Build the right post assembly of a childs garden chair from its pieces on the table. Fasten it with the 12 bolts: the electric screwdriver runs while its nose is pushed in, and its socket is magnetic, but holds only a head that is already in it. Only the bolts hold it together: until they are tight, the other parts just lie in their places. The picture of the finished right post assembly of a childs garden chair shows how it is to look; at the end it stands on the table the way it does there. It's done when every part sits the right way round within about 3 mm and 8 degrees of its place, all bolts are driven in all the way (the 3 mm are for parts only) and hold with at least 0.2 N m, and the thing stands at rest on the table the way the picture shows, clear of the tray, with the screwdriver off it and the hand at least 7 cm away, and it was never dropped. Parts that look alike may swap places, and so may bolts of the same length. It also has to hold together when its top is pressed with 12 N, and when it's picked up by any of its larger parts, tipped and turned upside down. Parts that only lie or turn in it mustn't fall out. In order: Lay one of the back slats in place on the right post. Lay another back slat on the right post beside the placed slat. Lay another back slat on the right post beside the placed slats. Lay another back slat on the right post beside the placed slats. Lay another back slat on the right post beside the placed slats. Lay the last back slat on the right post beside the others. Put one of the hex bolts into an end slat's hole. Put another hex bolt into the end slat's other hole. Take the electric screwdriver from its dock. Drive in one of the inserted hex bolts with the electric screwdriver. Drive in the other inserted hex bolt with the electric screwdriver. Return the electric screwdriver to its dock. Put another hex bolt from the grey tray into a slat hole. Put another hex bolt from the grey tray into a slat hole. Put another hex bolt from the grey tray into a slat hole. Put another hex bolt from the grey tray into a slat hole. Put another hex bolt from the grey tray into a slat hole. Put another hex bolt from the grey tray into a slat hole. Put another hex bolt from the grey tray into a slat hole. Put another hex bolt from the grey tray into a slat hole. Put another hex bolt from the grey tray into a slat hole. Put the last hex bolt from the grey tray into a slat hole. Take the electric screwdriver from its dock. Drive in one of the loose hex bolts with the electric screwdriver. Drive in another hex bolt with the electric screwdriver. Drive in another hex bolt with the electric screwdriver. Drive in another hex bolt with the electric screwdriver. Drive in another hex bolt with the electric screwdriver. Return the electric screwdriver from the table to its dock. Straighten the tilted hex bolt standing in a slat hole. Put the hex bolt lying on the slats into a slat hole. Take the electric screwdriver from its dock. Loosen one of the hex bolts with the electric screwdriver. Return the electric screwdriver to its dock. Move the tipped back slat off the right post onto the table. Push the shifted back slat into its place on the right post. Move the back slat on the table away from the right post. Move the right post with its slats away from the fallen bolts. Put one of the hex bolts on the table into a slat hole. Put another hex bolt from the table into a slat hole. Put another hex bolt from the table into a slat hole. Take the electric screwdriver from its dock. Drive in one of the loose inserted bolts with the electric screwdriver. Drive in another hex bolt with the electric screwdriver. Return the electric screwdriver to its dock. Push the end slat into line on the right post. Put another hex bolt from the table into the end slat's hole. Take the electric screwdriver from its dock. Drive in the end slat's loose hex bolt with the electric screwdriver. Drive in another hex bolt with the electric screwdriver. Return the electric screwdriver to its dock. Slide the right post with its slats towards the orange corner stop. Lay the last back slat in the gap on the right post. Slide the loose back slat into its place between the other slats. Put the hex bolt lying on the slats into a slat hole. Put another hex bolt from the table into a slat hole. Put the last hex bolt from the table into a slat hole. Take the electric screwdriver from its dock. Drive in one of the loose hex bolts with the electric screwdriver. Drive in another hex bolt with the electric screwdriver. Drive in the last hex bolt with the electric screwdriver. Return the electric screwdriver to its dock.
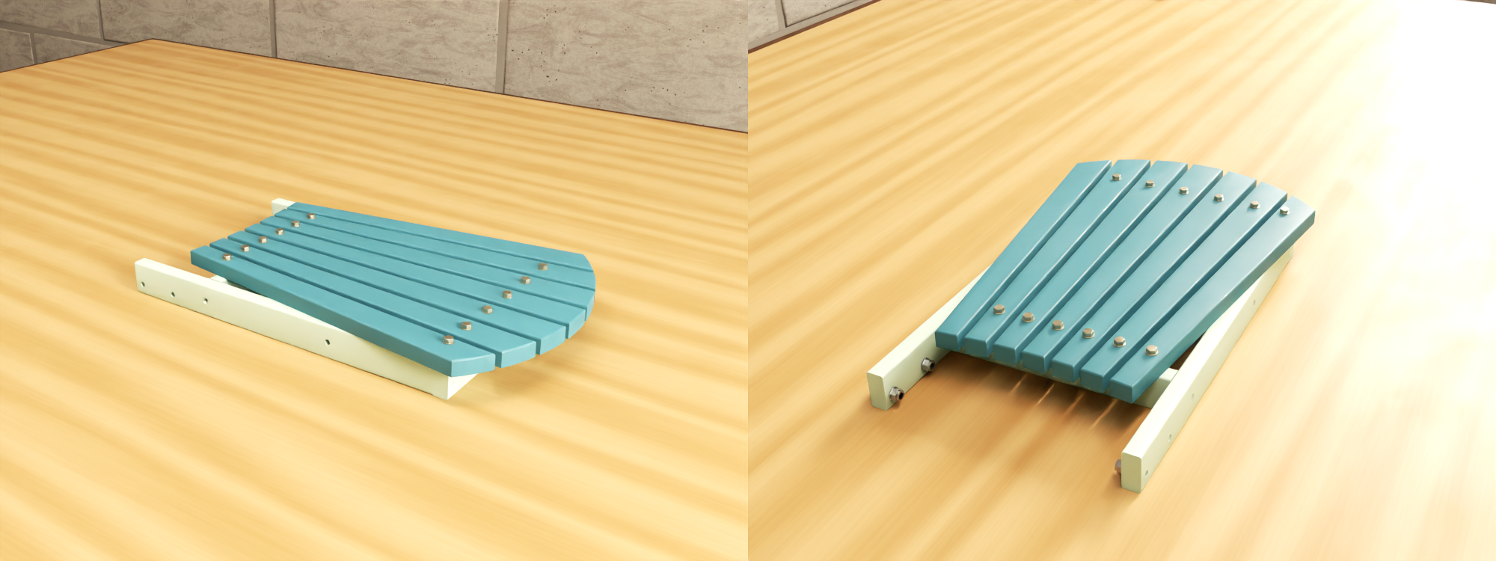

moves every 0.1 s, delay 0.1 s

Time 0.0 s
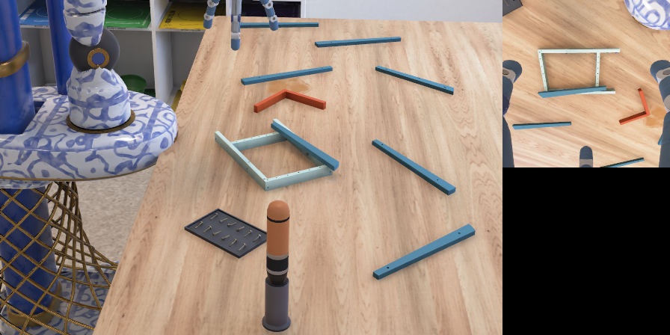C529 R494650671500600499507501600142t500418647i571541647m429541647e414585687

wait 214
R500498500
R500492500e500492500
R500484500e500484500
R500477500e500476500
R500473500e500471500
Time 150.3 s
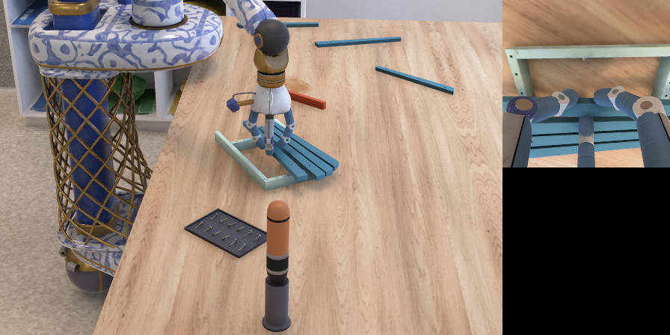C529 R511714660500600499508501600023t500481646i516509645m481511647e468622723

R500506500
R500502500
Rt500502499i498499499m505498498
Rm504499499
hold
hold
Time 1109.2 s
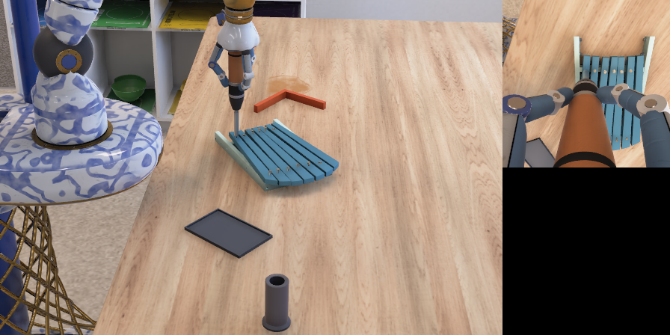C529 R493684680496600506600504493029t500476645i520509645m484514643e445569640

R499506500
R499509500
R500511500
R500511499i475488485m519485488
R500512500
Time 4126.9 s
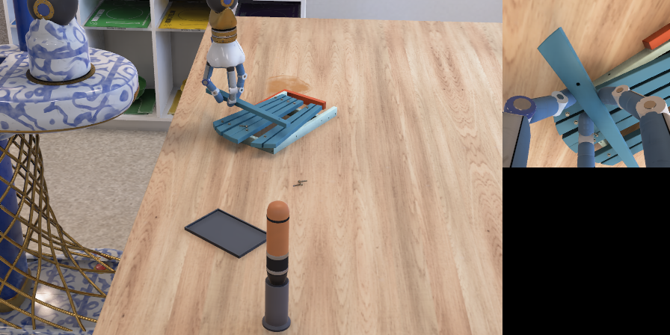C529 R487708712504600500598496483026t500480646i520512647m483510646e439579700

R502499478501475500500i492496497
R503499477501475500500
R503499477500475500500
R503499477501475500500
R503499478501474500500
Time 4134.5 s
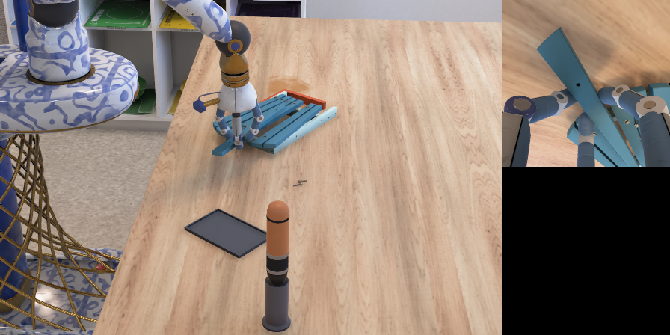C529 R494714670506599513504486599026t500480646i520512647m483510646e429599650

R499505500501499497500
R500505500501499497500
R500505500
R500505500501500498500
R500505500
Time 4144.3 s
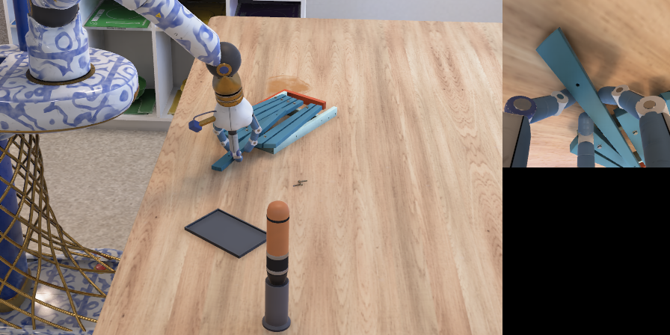C529 R493721669512596524506475597026t500480646i520512647m483509646e426607642

R500501500
hold
R500501501i492496497
hold
R500500500
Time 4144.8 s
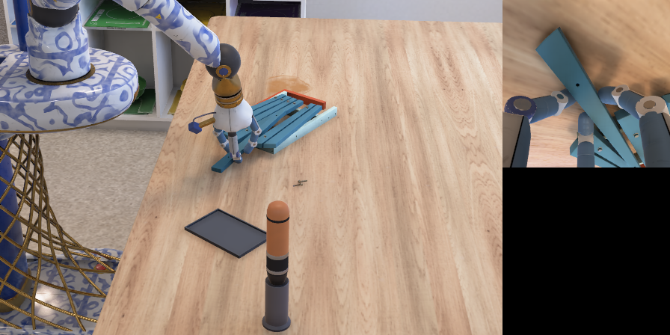C529 R493722669512596524506475597026t500480646i520512647m483509646e426607642

Rt500502499i493496498m504499499
hold
Ri493496497
hold
hold
hold
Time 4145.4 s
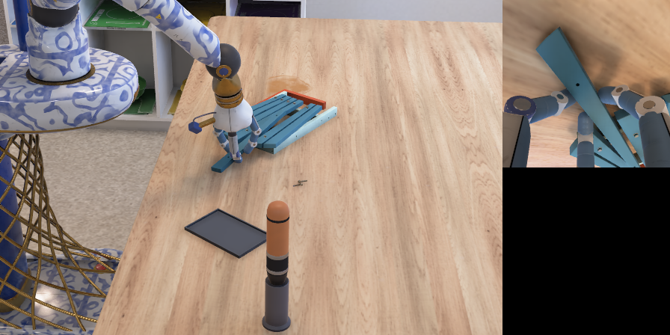C529 R493722669512596524506475597025t500480646i520512647m483509646e426607642

hold
hold
hold
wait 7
Rm504500498
hold
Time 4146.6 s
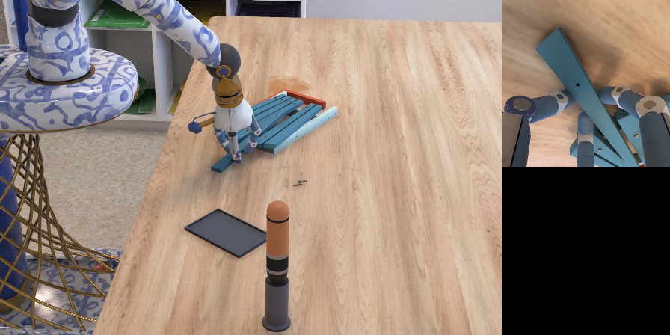C529 R493722669512596524506475597025t500480646i520512647m483509646e426607642

hold
Rm504501499
hold
hold
Ri493495497
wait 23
Rt500501500m504502499
hold
hold
hold
hold
Ri495496498m503501500
R500499501t500501500i498499499m501500500
Rt500499500i501500500m499500500
R500499500t500498500i501501500m499501500
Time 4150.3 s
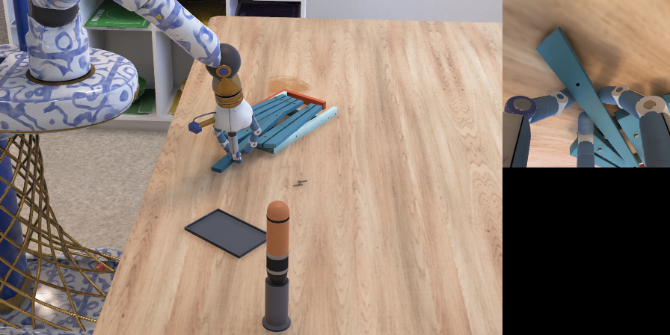C529 R493721669512596524506475597026t500480646i521512647m483509646e426607642

Rt500500499i499500500m500501500
R499500499t500499500i499500500m500501500
R499500499t500496500i502501500m497502500
Rt500493500i505503499m494504500
Rt500494500m493505500
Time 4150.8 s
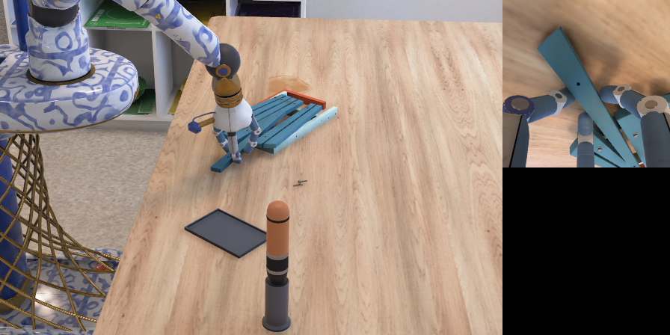C529 R493721669512596524506475597031t500476646i523513647m481510646e426607642

Ri502501500m495504501
R500499500t500497501m496504501
R500498500m496503501
R500495499m496503501
R499491499m496504501
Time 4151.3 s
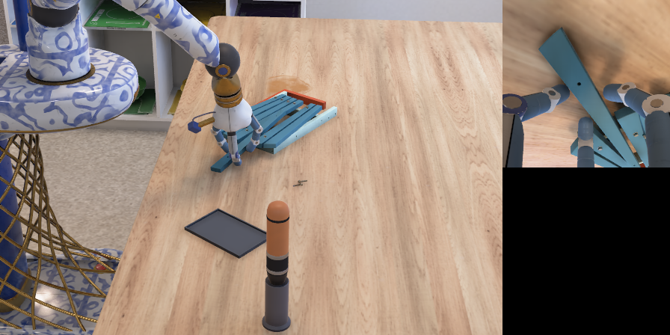C529 R493721669512596524506475597042t500470647i526515647m475513646e425606642

R499487499t500498500i502501500m496504501
R496486496501500502500t500492500i507504500m494504500
R492486493503500503500m494503500
R486490490504500503500
R482493490504500503500m499501500
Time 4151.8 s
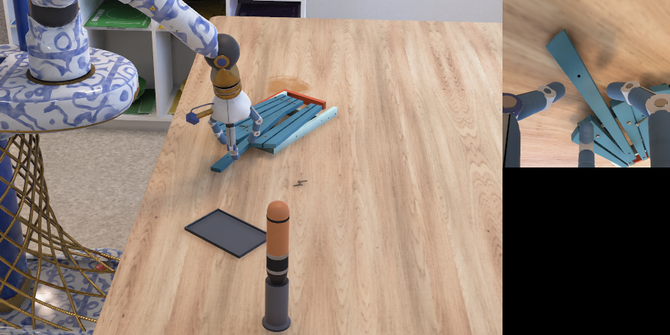C529 R491715667510596525507474596056t500464647i531518647m468519647e422604642

R480496490503500504500
R480498491503500504500
R483501493503500503500
R487504495503500503500
R493507497
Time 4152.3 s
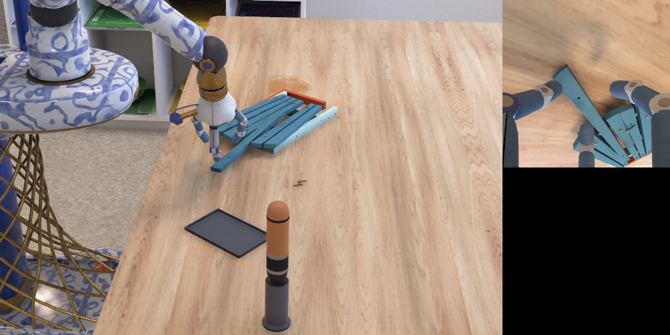C529 R481713662504595531509469595060t500462647i533519647m467520647e414605638

R497509499
hold
R500502500
hold
hold
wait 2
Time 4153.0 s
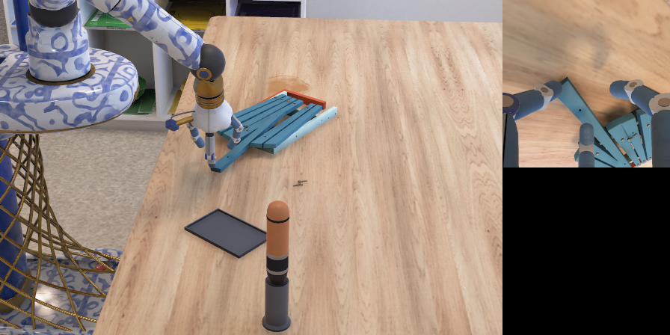C529 R480716661503595532509468594060t500462647i533519647m467520647e415606637

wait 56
R499502500
R498504499
R498506499
R499506500
R499505500
R500504500
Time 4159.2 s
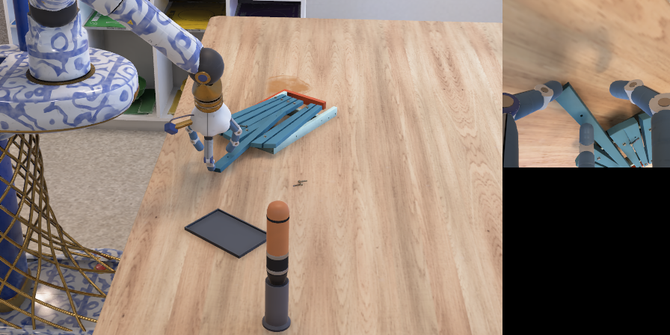C529 R480718661503595532509468594060t500462647i533519647m467520647e415607637

R500503500
R501502502
R501500503
R502500503
R502500502
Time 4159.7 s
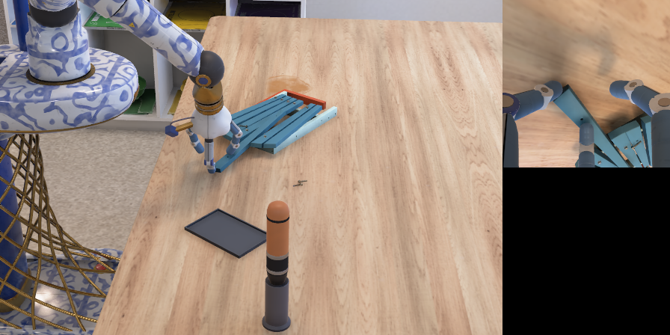C529 R480719661503595532509468594060t500462647i533519647m467520647e416608637

R503500503
R503499504
R504499504
R504500504
R504500505
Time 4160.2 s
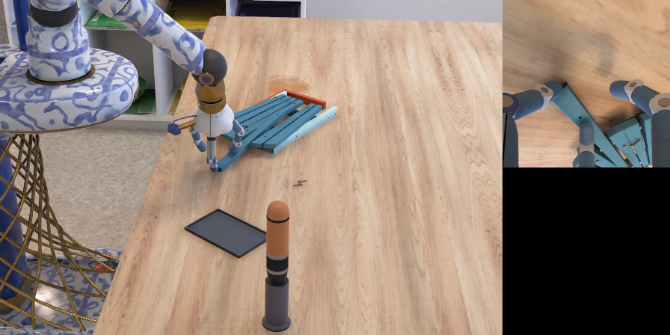C529 R481719663503595532509468594060t500462647i533519647m467520647e418608637

R504500505
R504500505
R504500504
R504500504t500500499
R504500505m500499499
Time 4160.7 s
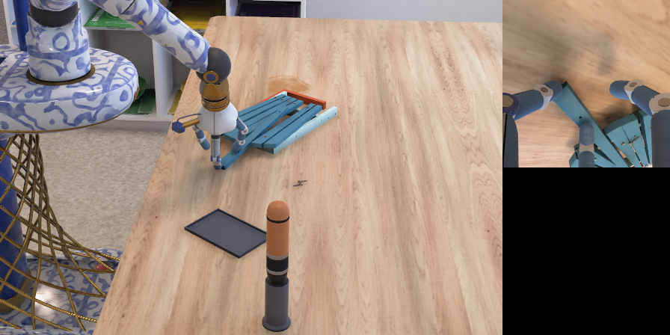C529 R483719666503595532509468594060t500462647i533519647m468519647e420608638

R504500505
R504500505t500501500m499500500
R504500505
R504500504
R503500503m498500500
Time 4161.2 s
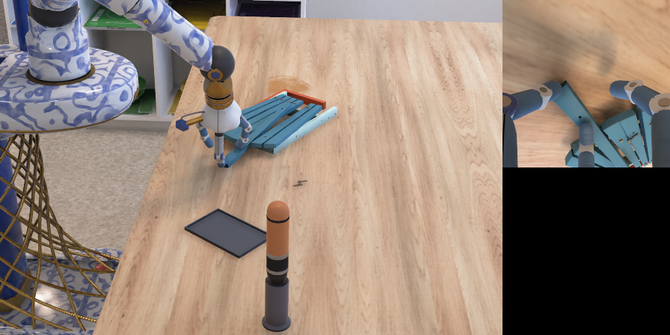C529 R485719668503595532509468594059t500461646i533519647m468519646e421608639

R502500502
R502498502m498500501
R502497502t500502500
R502496502t500501501
R501495502m501500500
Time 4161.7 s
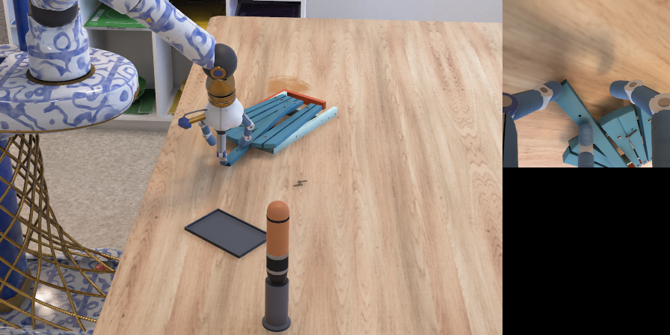C529 R486718669503595532509468594060t500463646i533519647m466519647e422608640

R501495501t500499500
R501495502
R502495502
R502495502
R502495502
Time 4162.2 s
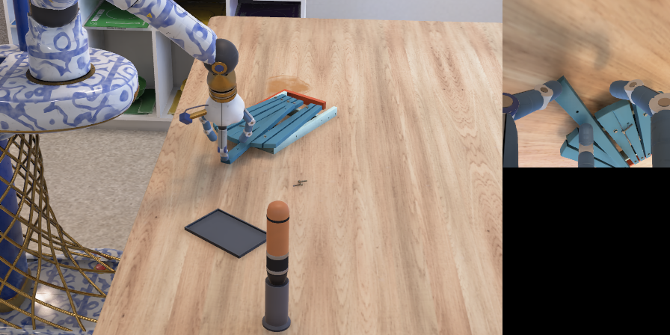C529 R487716670503595532509468594060t500462647i533519647m467519647e422606641

R502496503
R502496504
R503497503
R503498503
R503500504
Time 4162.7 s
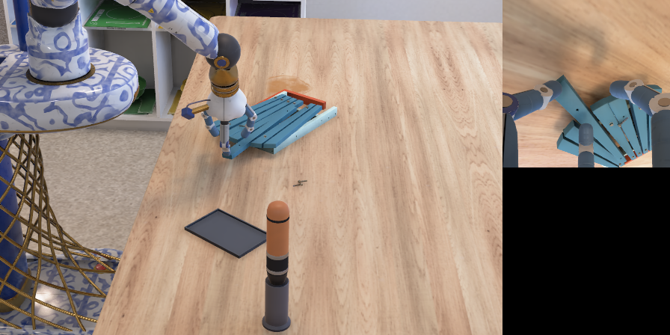C529 R488714672503595532509468594060t500462647i533519647m467519647e422605641

R503500505
R503500504
R503499504
R502499503
hold
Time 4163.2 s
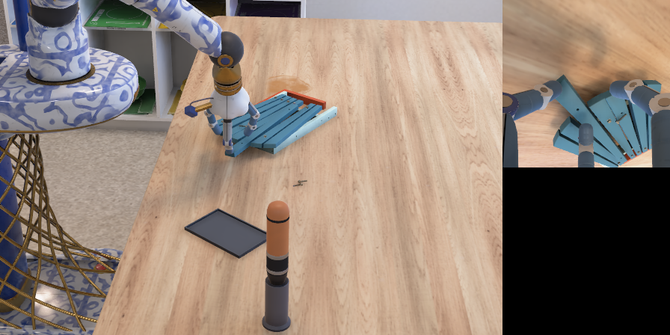C529 R489714674503595532509468594060t500462647i533519647m467519647e424605642

hold
Rt500501500
hold
hold
hold
hold
hold
hold
Rt500499500
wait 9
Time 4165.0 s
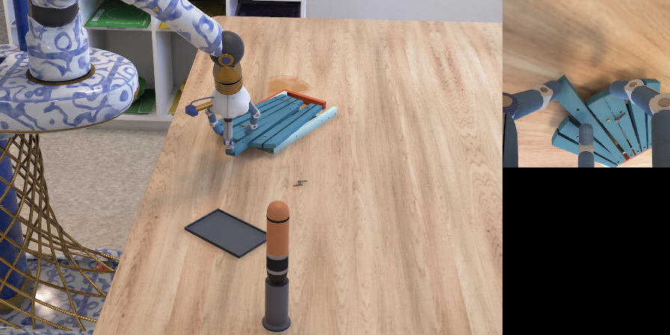C529 R490714674503595532509468594060t500462647i533519647m467519647e424605642

hold
hold
hold
hold
hold
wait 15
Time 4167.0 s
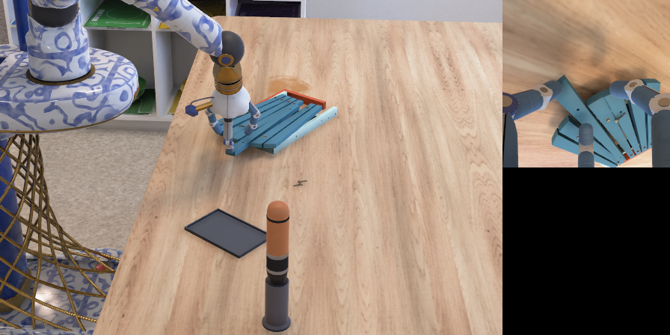C529 R490714674503595532509468594060t500462647i533519647m467519647e424605642

hold
hold
hold
hold
hold
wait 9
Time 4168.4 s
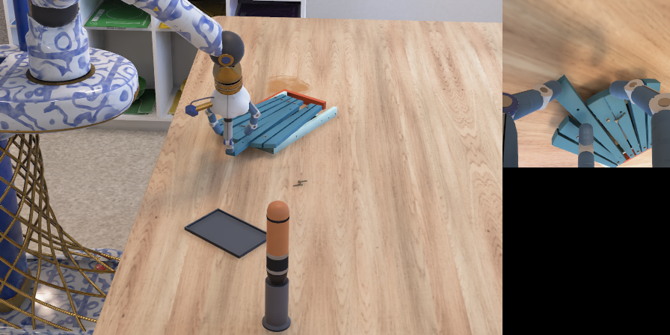C529 R490714674503595532509468594060t500462647i533519647m467519647e424605642

hold
hold
hold
hold
hold
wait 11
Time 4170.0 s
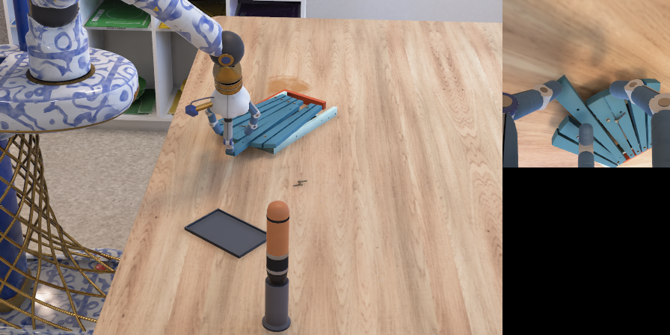C529 R490714674503595532509468594060t500462647i533519647m467519647e424605642

hold
hold
hold
hold
hold
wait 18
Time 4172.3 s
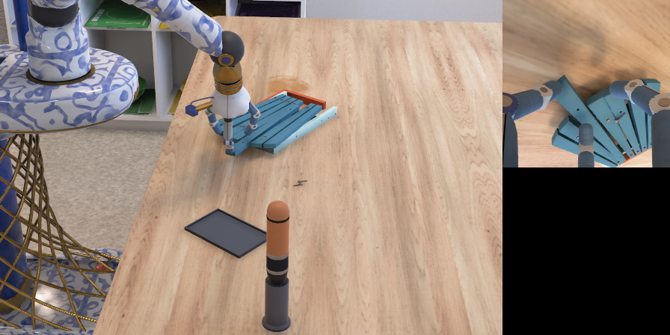C529 R490714674503595532509468594060t500462647i533519647m467519647e424605642

hold
hold
hold
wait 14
R500500499
R500500498
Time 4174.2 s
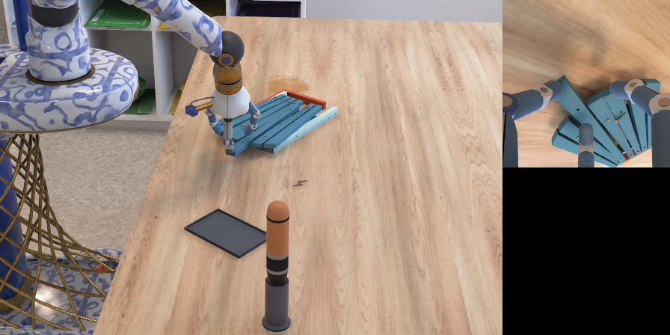C529 R490714674503595532509468594060t500462647i533519647m467519647e424605642

R499500498
R499500499
R500500499
R501500500
R502500502
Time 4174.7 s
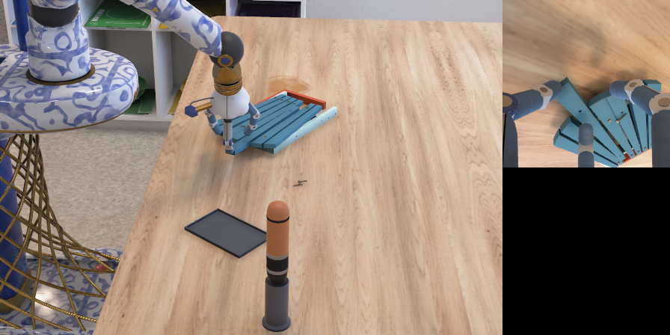C529 R489714673503595532509468594060t500462647i533519647m467519647e424605642

R502500503t500501500
R503500504
R503500504
R504500504
R504500504
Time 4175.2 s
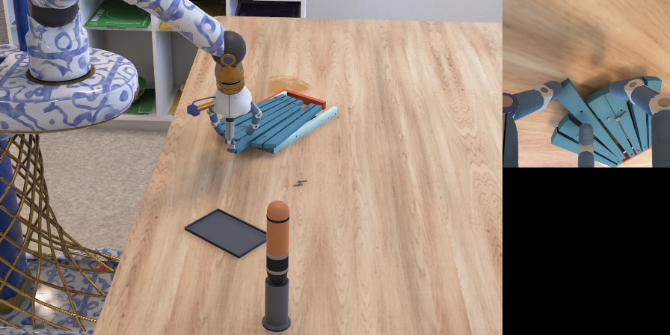C529 R491714675503595532509468594060t500462647i533519647m467519647e426605643

R503499505
R503499505
R504499505
R504500505
R499500499
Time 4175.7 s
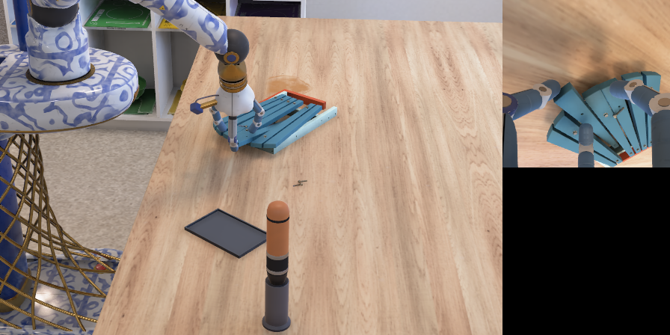C529 R492714677502595532510468594062t500459647i533519647m467519647e427605644

R498500498t500505500
Rt500505500
Rt500503500
Rt500503499
hold
hold
Rt500503499
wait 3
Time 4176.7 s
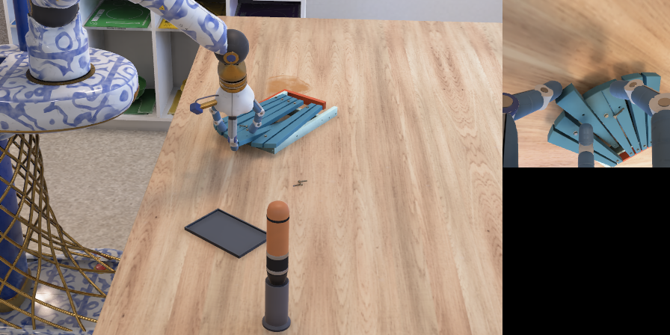C529 R492714677503595532509468594060t500462646i533519647m467519647e427605644

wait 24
Rt500502500
hold
hold
hold
hold
hold
hold
hold
hold
hold
hold
hold
Rt500503500
Rt500503499
hold
Rt500503499
hold
hold
hold
hold
hold
hold
hold
hold
hold
hold
hold
hold
hold
hold
hold
hold
hold
hold
hold
hold
hold
Rt500502500
hold
hold
Rt500503500
hold
hold
hold
hold
R500500500
R498500498t500503499
R497499497
R497498497t500502499
R497497497t500499500
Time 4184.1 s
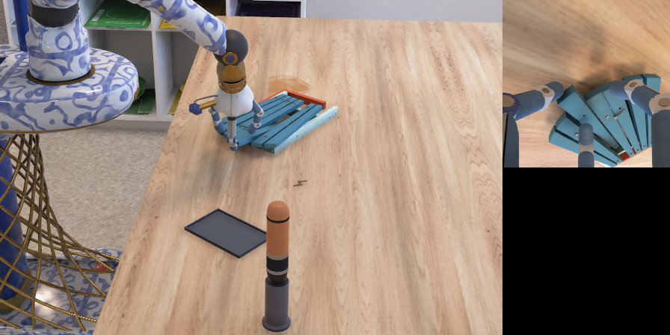C529 R491714676503595532509468594058t500464646i533519647m467519647e426605643

R497496497t500498501
R497495497
R498494497t500498500
R499494498
R499495498t500505500i495497500m504498500
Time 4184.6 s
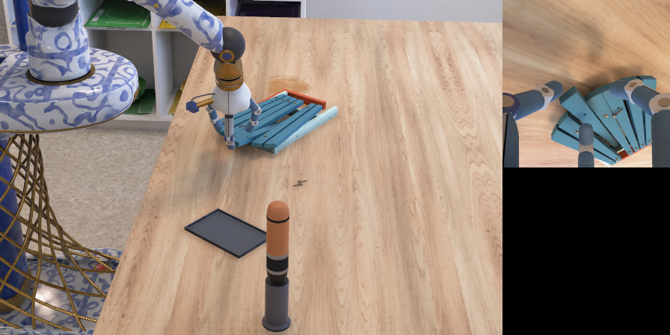C529 R490711674503595532509468594060t500462647i533519647m467519647e424603643

R499495497501500501500t500505500m505497500
R498495496502500502500t500505500
R498496496502500503500t500505499i493496498m507496498
R498496497502500503500t500501500i498499500m501499500
R499497496503500504500t500505500i496498500m504498500
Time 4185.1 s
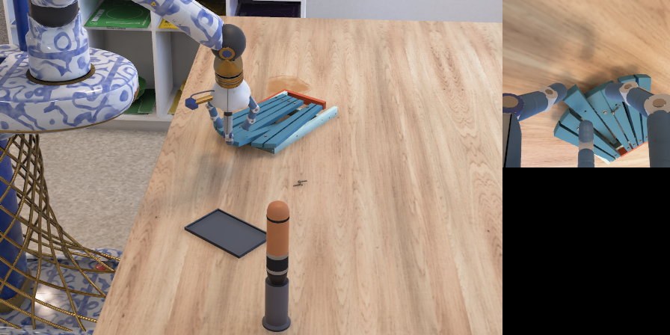C529 R489709673500594534510467594047t500468646i527515647m472516646e423604642

R498498495504500505500
R500500496504500505500t500505500i496497500m504498500
R501502500t500505500i495497500m504498500
R502504502t500505500m504498500
R501505502t500504500m504498500
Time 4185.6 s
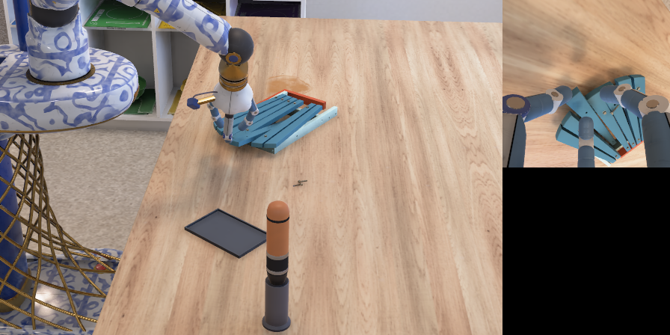C529 R489709672494592538513463592033t500476646i521512647m478513646e425607641

R501505500t500503499i496498498m504498499
R500506500t500508497i488494495m510494496
R500506500t500513495i483490492m516491492
R500505500t500510496i488493494m512493494
R500503500t500493503i509505504m493504504
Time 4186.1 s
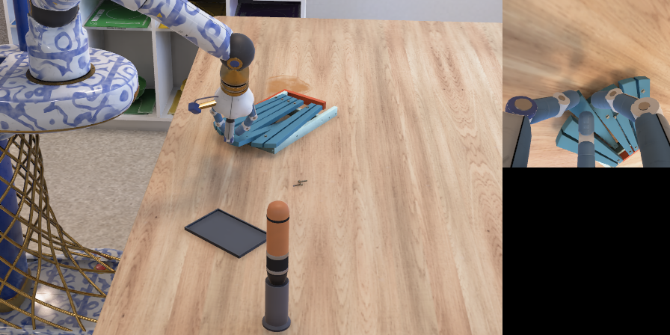C529 R489711672493592538513463592010t500485644i510506643m488507643e426609641

hold
hold
R500500500
hold
hold
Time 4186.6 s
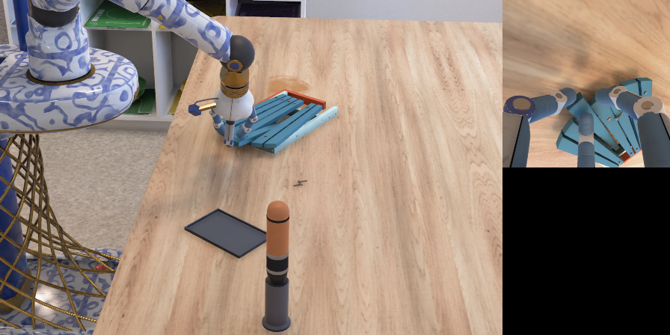C529 R489712672494592538513463592027t500478647i518510646m482511647e426609641

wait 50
R500501500
R500502500
R500503500
R500503500
R499502499
R499502499
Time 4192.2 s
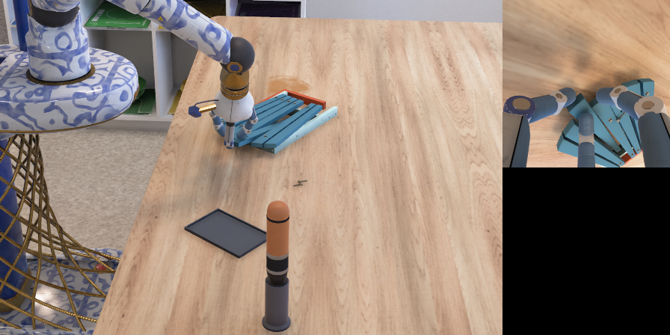C529 R489713672494592538513463592027t500478647i518511646m482511647e426610640

hold
R500501499
R500501499
R500502498
R499502498
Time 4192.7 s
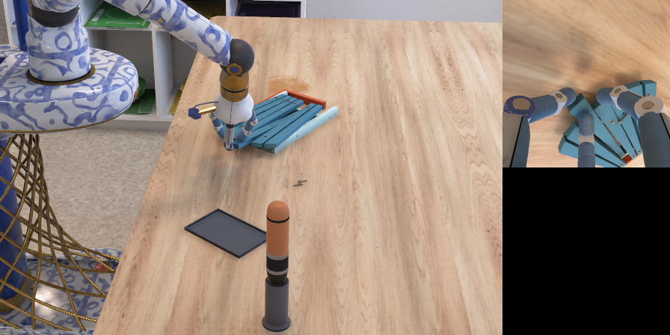C529 R489714671494592538513463592027t500478647i518511646m482511647e426611640

hold
R499501499
R500502499
R500502500
R500502500
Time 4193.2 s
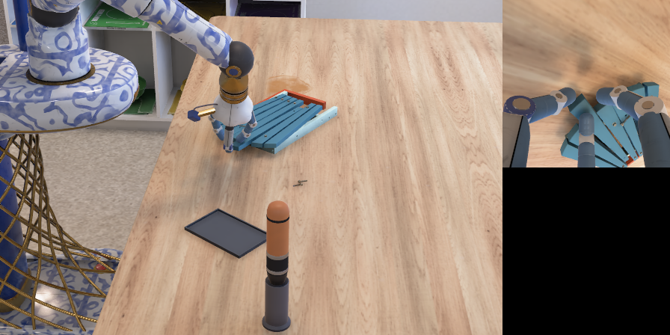C529 R489715670494592538513463592027t500478647i518511646m482511647e426611640

hold
R500501500
R500501500m500499500
hold
R499501500
